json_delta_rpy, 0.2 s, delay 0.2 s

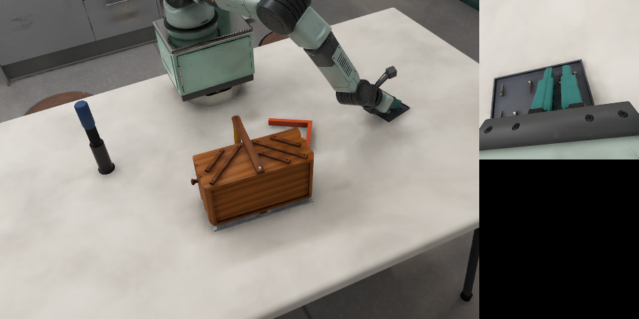R 366 467 21, -16 81 -57, 98 20 0, 13. Camera 1240 -337 920, -67 22 -70, 39 92 -8

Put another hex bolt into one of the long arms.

{"arm": {"grip": 0.00}}
